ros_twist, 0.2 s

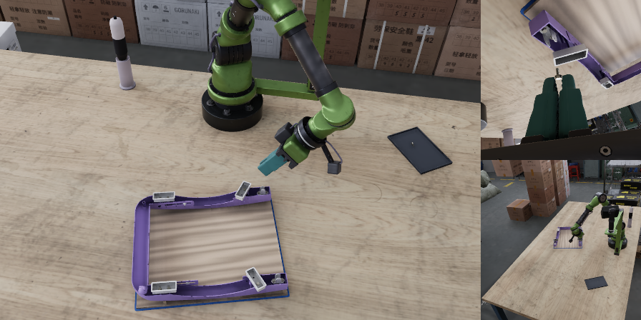R 307 139 118, 4 -62 -78, 97 -15 17, 6. Camera 1114 230 961, -69 -13 -71, -18 98 0

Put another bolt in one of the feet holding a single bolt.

twist: {linear: {x: 0.065, y: -0.154, z: -0.055}, angular: {x: -0.29, y: 0.03, z: -0.30}}
gripper: {position: 0.004}
